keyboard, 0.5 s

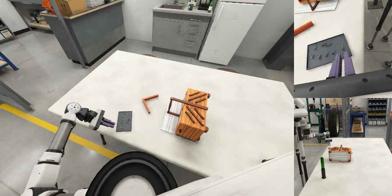R -210 619 320, 79 62 -5, -6 0 -100, 8. Base. Head -16 49. Camera 664, 0 76 65, 100 0 0

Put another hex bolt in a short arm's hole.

> d22 f10 s2 q2
